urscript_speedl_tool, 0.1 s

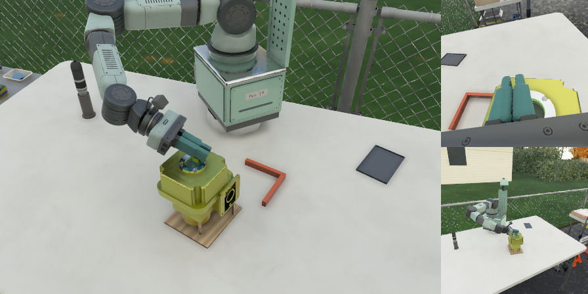R -41 581 669, 87 38 -31, -34 0 -94, 6. Camera 810, 0 65 76, 100 0 0

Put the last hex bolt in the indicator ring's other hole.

speedl(in_tool([-0.013, 0.001, 0.000, 0.00, 0.00, 0.00]), a=5)
rq_move(255)
